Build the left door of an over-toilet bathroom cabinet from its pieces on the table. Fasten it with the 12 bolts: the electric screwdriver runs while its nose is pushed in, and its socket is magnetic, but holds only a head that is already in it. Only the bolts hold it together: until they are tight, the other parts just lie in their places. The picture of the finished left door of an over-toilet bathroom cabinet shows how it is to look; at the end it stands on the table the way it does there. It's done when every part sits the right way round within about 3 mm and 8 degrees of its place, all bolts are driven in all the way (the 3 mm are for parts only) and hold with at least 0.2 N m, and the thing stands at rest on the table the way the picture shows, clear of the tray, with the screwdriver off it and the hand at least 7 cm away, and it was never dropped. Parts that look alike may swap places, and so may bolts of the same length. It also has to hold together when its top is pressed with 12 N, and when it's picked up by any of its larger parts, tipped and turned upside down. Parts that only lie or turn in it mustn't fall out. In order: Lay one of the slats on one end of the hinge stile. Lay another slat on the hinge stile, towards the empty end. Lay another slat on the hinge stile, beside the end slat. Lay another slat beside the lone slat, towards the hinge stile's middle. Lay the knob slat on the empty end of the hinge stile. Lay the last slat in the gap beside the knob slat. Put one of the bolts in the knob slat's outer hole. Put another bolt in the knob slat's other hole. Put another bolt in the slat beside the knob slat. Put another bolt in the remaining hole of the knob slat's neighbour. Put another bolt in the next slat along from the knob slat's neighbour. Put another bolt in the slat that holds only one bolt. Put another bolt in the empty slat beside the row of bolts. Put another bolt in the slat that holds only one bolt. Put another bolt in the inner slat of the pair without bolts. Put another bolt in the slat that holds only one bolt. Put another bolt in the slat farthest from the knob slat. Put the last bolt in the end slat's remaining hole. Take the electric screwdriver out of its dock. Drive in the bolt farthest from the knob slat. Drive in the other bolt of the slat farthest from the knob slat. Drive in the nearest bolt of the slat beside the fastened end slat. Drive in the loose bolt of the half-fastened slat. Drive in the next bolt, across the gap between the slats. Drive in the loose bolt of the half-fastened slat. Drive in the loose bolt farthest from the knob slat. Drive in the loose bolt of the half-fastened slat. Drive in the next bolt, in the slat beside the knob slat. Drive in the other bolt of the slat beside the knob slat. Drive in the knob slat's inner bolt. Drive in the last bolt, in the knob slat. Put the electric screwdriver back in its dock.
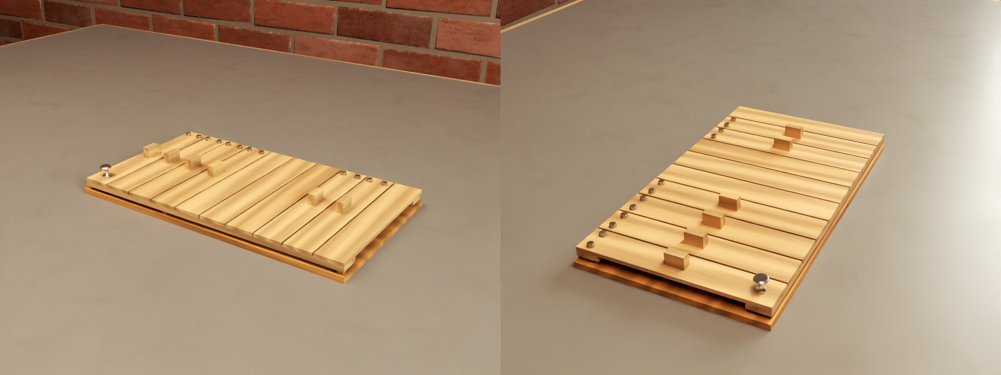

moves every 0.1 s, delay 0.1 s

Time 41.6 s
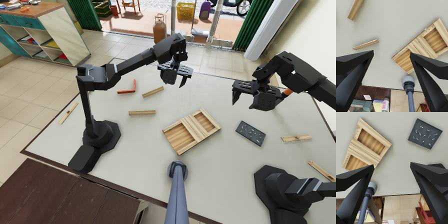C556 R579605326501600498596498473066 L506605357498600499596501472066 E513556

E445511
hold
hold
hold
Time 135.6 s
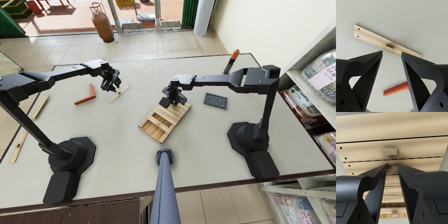C560 R510658355501600500582499443016 L416651381501600508473508404035 E494560

L501492510499519496500
L501492508500512497500
hold
L500492507502503498500
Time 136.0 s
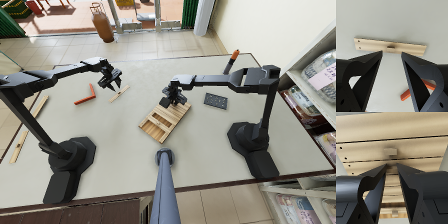C560 R510658355501600500582499443016 L416651382505600502448505414035 E494560

hold
hold
hold
hold
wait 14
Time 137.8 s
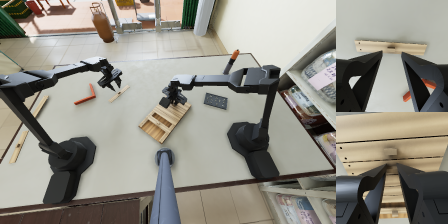C560 R510658355501600500582499443016 L416651383506600501446505416035 E494560

hold
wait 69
R500499500500501500517
hold
hold
